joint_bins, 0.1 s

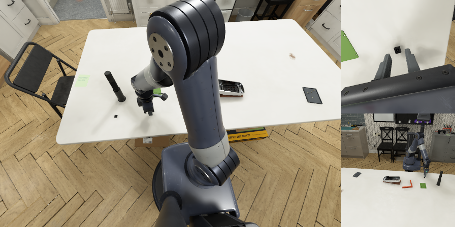R joints -36 34 105 0 42 120, 365 223 46, 0 0 -100, -99 -11 0, 32. Torso joints 430. Base. Camera 4 148 676, 47 -5 -88, -10 -100 0

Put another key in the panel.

129 131 129 130 123 126 67 128 128 128 128
